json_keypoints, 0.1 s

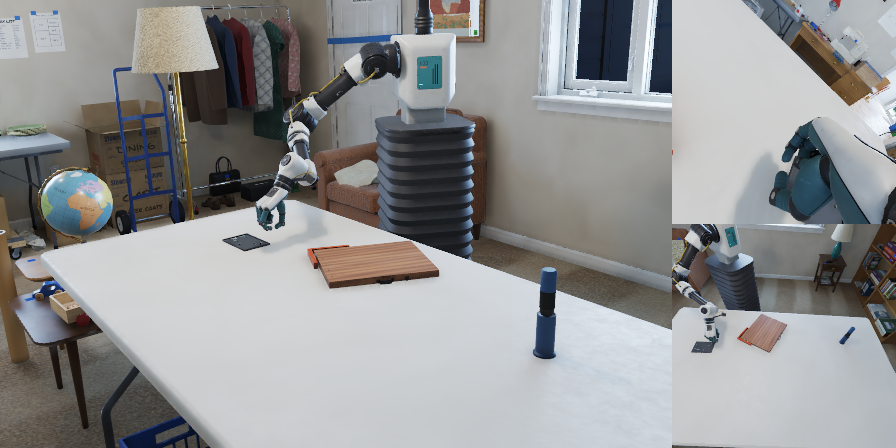R 315 -577 61, 5 -5 -100, 61 -79 7, 6, tips 17 30 106, 19 57 107, 7 44 72, -10 41 64, -21 39 58. Base. Camera 2346 -584 692, -95 10 -29, 12 99 -4
{"arm": {"points": [309.4, -570.9, 181.1, 307.1, -566.6, 60.6, 322.8, -586.9, 62.3], "thumb": [17.3, 29.8, 105.7], "index": [19.0, 57.2, 106.8], "middle": [6.7, 43.9, 72.0], "ring": [-9.7, 40.5, 64.5], "little": [-21.0, 38.9, 57.8]}, "base": [0.0, 0.0, 0.000]}

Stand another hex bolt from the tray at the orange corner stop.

{"arm": {"points": [281.0, -596.1, 178.1, 279.1, -591.0, 57.6, 288.7, -611.8, 58.8], "thumb": [17.8, 31.4, 104.9], "index": [19.2, 55.4, 105.9], "middle": [6.7, 43.9, 69.1], "ring": [-9.7, 40.5, 61.6], "little": [-20.0, 39.4, 54.9]}, "base": [-0.2, -0.1, 0.000]}
